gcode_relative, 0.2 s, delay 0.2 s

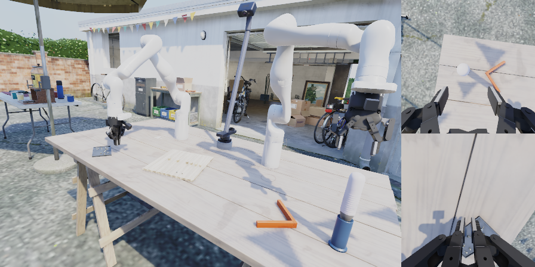R 550 -357 82, -6 -6 -100, 96 28 -7, 10. L 460 672 297, 34 5 -94, 14 -99 0, 71. Camera 1170 656 466, -78 -57 -27, -60 80 6

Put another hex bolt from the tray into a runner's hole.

T1 G91 G1 X3.2 Y-22.1 Z1.5 A0.3 B0.3 C10.3 S10.4
T2 G91 G1 X0.1 Y-0.1 Z0.0
